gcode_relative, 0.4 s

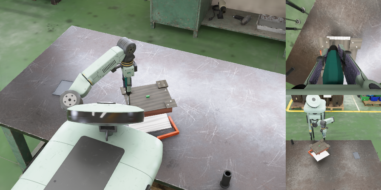R 655 168 319, -3 0 -100, 80 60 -2, 27. Base. Camera -468 -399 1448, 67 29 -69, 39 -92 -1

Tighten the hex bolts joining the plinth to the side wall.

G91 G1 X0.0 Y0.0 Z0.0 A0.0 B0.0 C0.0 S0.0
